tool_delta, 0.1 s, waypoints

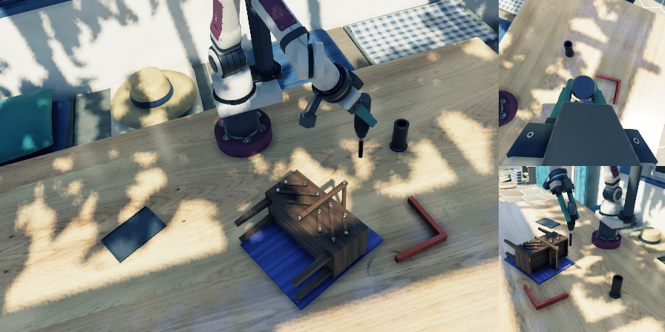R 148 665 702, 46 84 28, 53 0 -85, 32. Camera 947, -11 74 66, 99 14 0

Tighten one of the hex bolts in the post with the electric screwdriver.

R449517473496498506468
